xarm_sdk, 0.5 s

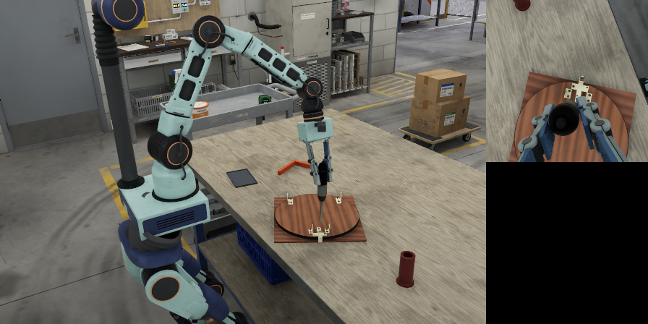R 460 -184 969, -2 -29 -96, -100 6 0, 30. Base. Camera -314 -1274 1635, 38 83 -41, 90 -44 -6
arm.set_servo_cartesian([460.3, -184.3, 969.0, 179.9, -16.8, -93.3])
arm.set_gripper_position(186)
base.move(0.0, 0.0, 0.0)

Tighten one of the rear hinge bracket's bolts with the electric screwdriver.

arm.set_servo_cartesian([460.8, -80.2, 976.4, 180.6, -15.5, -64.6])
arm.set_gripper_position(93)
